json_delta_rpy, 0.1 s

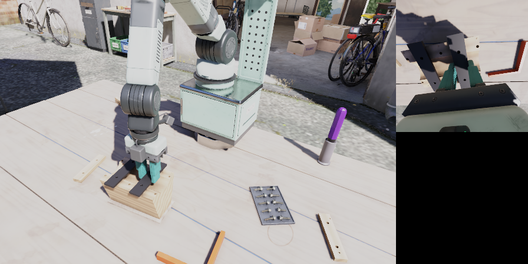R 450 33 130, 0 0 -100, -16 99 0, 30. Camera 817 419 596, -72 -45 -53, -55 84 2

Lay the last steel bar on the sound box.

{"arm": {"position": {"x": 0.1, "y": 0.0, "z": -1.3}, "rotation": {"roll": 0.1, "pitch": 0.4, "yaw": 0.0}, "grip": 0.21}}
